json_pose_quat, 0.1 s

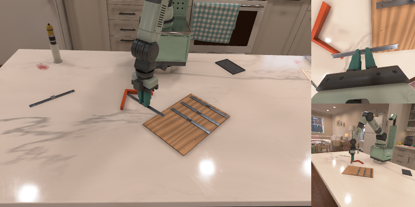R 430 -92 77, 0 0 -100, 68 73 0, 17. Camera 1155 -93 649, -78 5 -62, 3 100 4
{"arm": {"position": [0.430, -0.092, 0.077], "rotation": [0.001, 0.366, 0.931, 0.001], "gripper": 0.017}}

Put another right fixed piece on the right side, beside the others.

{"arm": {"position": [0.458, -0.045, 0.072], "rotation": [0.001, 0.383, 0.924, 0.000], "gripper": 0.010}}
